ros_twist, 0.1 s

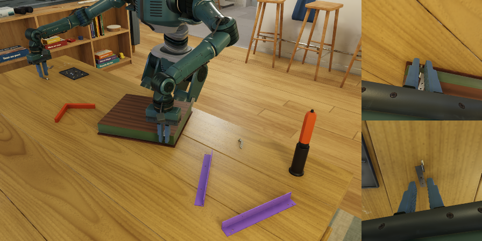R 463 -468 25, 0 0 -100, 98 18 0, 21. L 495 452 50, 1 0 -100, 43 -90 0, 11. Base. Camera 1113 1070 661, -64 -56 -52, -66 75 0

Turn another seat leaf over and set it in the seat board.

right_twist: {linear: {x: 0.002, y: 0.003, z: -0.030}, angular: {x: 0.00, y: 0.00, z: 0.00}}
right_gripper: {position: 0.021}
left_twist: {linear: {x: 0.013, y: 0.006, z: 0.082}, angular: {x: 0.00, y: 0.00, z: 0.00}}
left_gripper: {position: 0.012}
cmd_vel: {linear: {x: 0.000, y: 0.000}, angular: {z: 0.00}}
